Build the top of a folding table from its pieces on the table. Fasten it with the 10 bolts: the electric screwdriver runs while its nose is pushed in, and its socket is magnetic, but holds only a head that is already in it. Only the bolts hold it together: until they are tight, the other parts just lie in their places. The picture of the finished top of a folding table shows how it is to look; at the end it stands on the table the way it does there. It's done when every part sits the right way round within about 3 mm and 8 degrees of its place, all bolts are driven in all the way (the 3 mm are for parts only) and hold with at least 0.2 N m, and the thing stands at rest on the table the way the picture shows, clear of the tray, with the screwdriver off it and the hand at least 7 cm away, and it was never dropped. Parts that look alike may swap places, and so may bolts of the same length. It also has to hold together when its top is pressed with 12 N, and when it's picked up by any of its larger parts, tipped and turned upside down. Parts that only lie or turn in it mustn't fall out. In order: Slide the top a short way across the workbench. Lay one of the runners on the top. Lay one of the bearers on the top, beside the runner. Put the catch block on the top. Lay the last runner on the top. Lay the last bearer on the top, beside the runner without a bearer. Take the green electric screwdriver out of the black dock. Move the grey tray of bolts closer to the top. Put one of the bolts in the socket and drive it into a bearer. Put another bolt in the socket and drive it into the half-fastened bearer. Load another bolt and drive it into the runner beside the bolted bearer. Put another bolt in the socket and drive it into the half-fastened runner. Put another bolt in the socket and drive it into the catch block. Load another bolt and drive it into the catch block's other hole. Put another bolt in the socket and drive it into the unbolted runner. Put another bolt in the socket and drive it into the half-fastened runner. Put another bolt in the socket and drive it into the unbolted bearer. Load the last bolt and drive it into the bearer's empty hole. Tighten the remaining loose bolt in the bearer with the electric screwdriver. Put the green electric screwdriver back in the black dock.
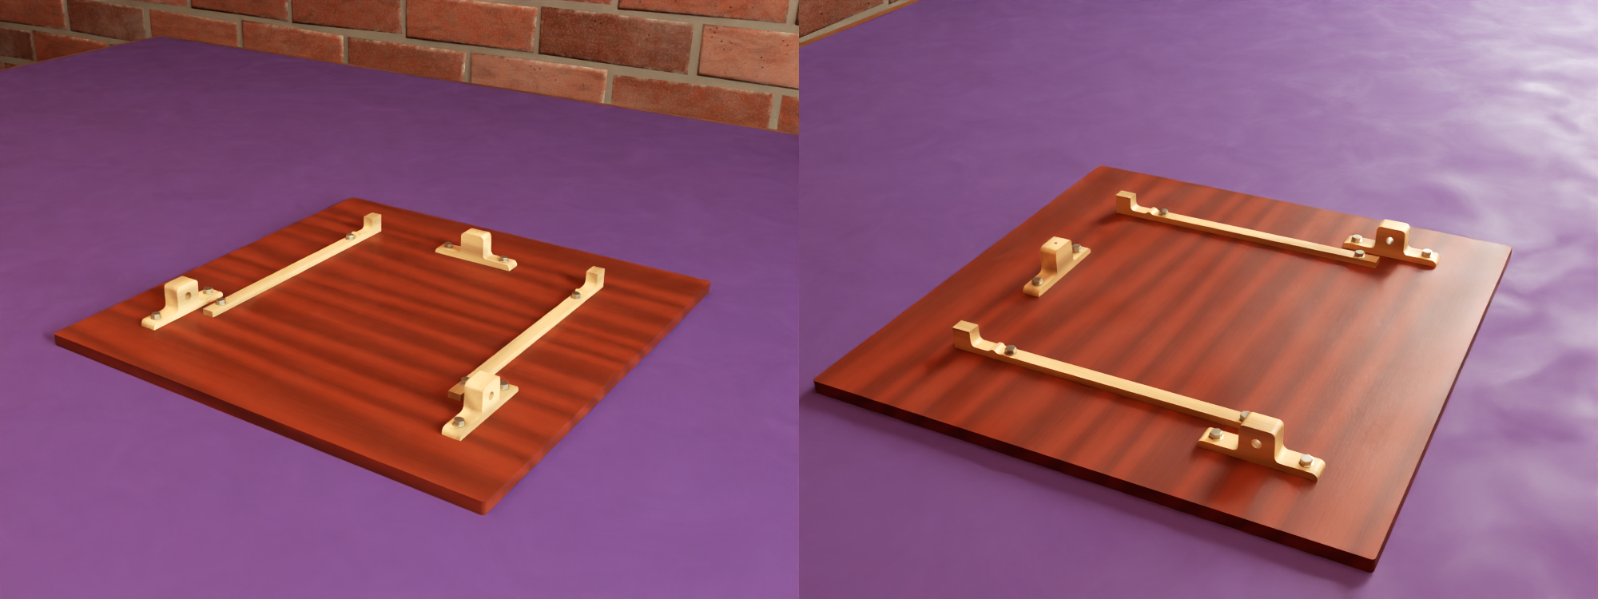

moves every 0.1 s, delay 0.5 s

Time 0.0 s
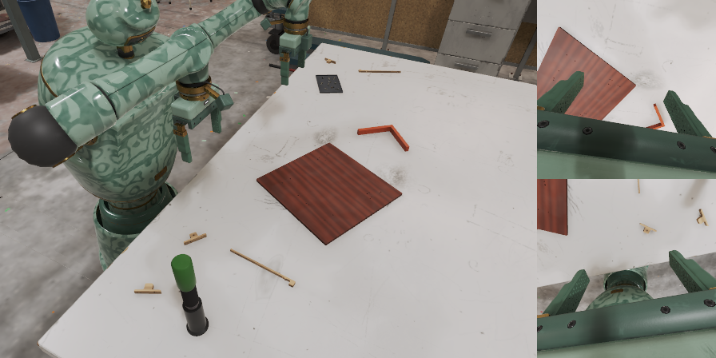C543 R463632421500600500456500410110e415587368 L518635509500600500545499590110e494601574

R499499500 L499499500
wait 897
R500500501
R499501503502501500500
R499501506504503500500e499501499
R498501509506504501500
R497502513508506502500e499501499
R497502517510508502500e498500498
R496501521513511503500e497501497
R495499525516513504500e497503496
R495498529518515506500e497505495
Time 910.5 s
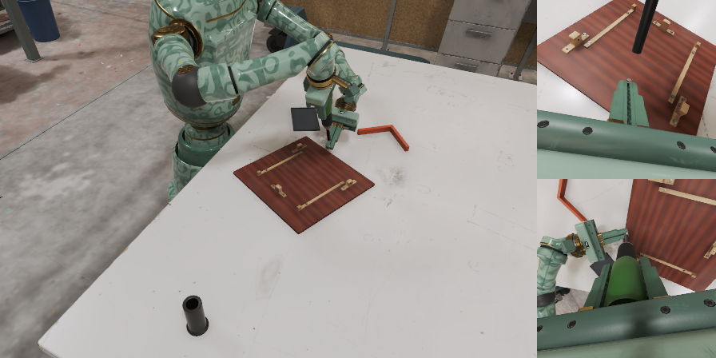C543 R538641470521590539460544420036e457608443 L548687489462555425411499545002e551650600

hold
hold
hold
hold
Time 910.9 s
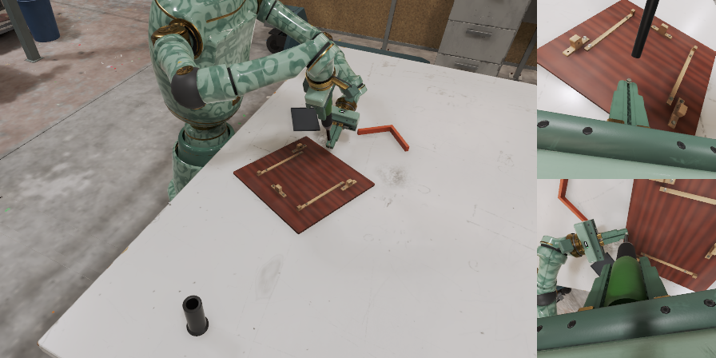C543 R538641470521589540460545420036e457608442 L548687489461553424411499545002e550651601

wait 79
R500501502
R501505504
R501510506
R501512507
R501511506
R501508505 L500498501
R501506504
R500505503
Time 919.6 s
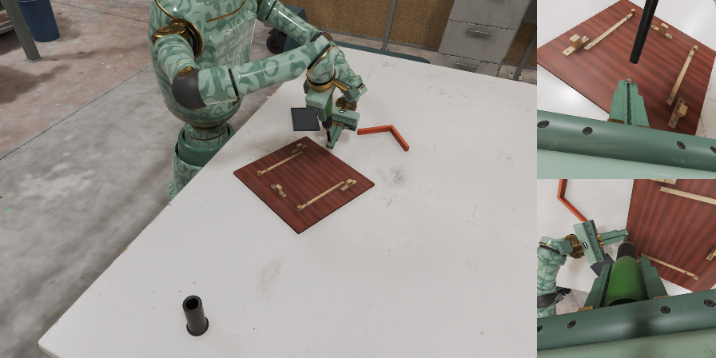C543 R539643471521589539460545420036e457609442 L548687489461553425411499545002e550651601

R500505503
R500504503
hold
hold
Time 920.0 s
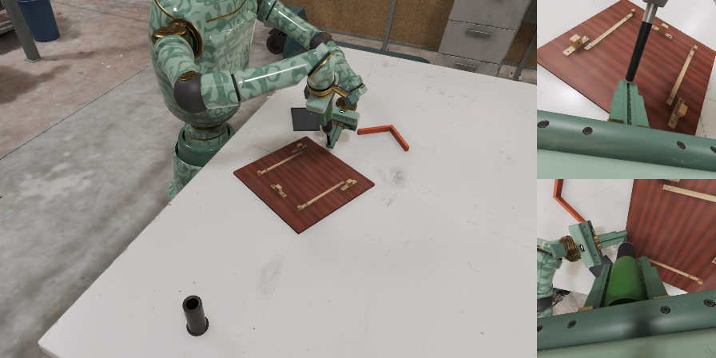C543 R540648473521589540460545420036e457611442 L548687490461553425411499545002e550651601

R499501501
R499500501
R498498500
R498496500
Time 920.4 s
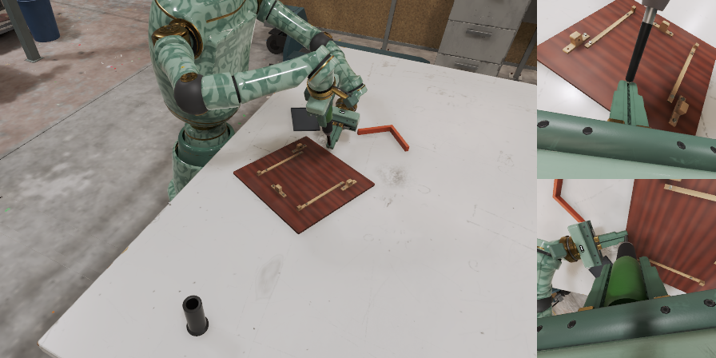C543 R540649474521589540460545420036e458612442 L549687490462554425411499545001e550651601

R498497500
hold
hold
hold
hold
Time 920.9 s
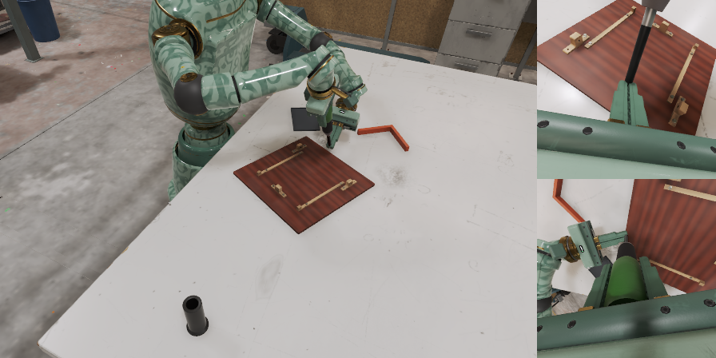C543 R540649474521589540460545420036e457612442 L548687490461554425411499545001e550651601

hold
hold
hold
hold
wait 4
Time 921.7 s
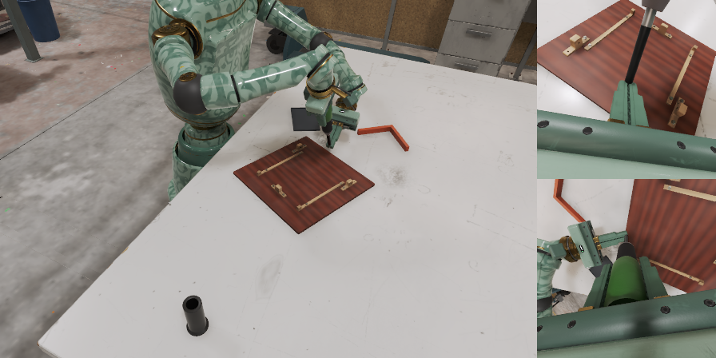C543 R540648473522589540460545420036e457612442 L548687489461553425411499545001e550651601

hold
hold
hold
hold
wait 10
